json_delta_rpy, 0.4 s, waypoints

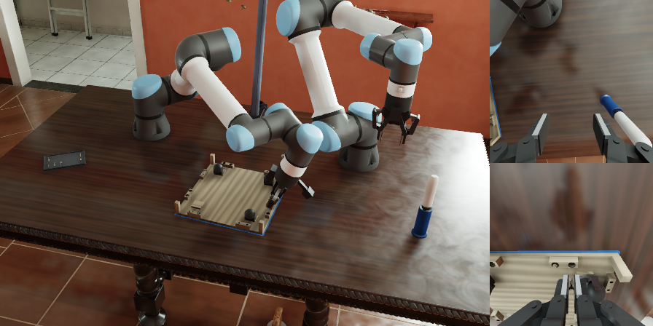R 480 174 77, -4 -36 -93, 100 -9 0, 6. L 329 504 276, 0 0 -100, 9 100 0, 56. Camera 1724 401 1075, -80 -20 -56, -25 97 1

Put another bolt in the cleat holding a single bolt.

{"right": {"position": {"x": 1.6, "y": 6.2, "z": -0.6}, "rotation": {"roll": 0.1, "pitch": 0.0, "yaw": 0.0}, "grip": 0.00}, "left": {"position": {"x": 0.0, "y": 0.2, "z": 0.0}, "rotation": {"roll": -0.2, "pitch": -0.2, "yaw": 0.1}}}
